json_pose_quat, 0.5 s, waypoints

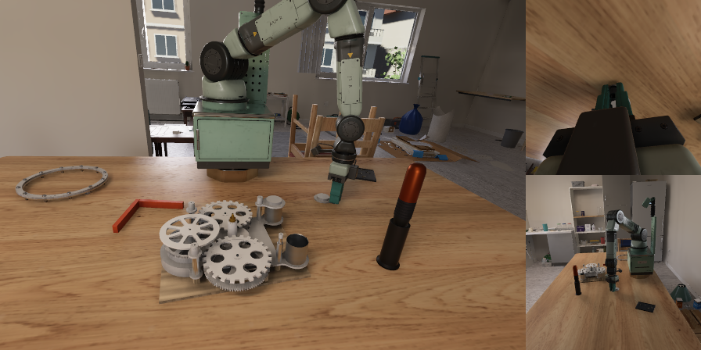R 251 303 779, 0 0 -100, 80 -61 0, 13. Camera 930 -52 1158, -90 16 -40, 15 99 6
{"arm": {"position": [0.251, 0.303, 0.779], "rotation": [0.001, 0.896, 0.444, -0.001], "gripper": 0.013}}

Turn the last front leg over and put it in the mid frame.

{"arm": {"position": [0.265, 0.292, 0.834], "rotation": [0.001, 0.936, 0.351, 0.001], "gripper": 0.000}}
